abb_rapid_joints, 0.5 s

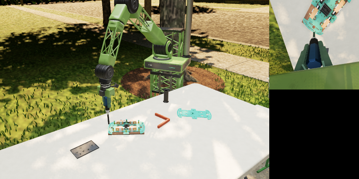R joints 5 51 99 0 31 8, 893 -73 950, 0 0 -100, 22 98 0, 28. Torso joints 786. Base. Camera 1951 667 1641, -81 -41 -41, -44 90 -2
MoveAbsJ [5.0,50.9,98.9,0.4,30.6,7.6], vmax, fine, tool0;
g_MoveTo 27.6;
Set_torso [786.1];
Set_base [0.0,0.0,0.0];

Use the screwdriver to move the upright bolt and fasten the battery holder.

MoveAbsJ [4.9,51.9,98.9,0.3,29.5,7.8], vmax, fine, tool0;
g_MoveTo 14.9;
Set_base [0.0,-0.1,0.0];
